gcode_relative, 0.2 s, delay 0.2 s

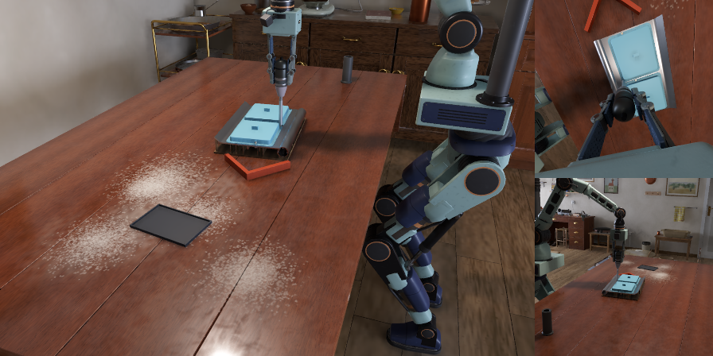R 484 161 192, 0 -1 -100, 100 6 0, 36. Base. Camera 98 1337 554, 30 -82 -49, -94 -34 0

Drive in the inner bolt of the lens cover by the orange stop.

G91 G1 X0.2 Y-0.2 Z-0.5 A0.1 B0.3 C8.1 S26.3
